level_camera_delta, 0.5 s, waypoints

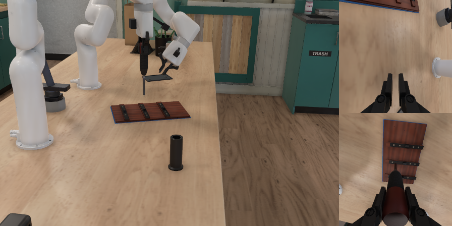R -99 320 1529, 0 100 0, 33 0 -95, 34. L -18 487 1824, -55 74 -38, -82 -57 6, 11. Camera 593, 1 37 93, 100 -2 0

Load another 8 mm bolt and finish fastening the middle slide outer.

R497522485500500500466 L508507616568445495500
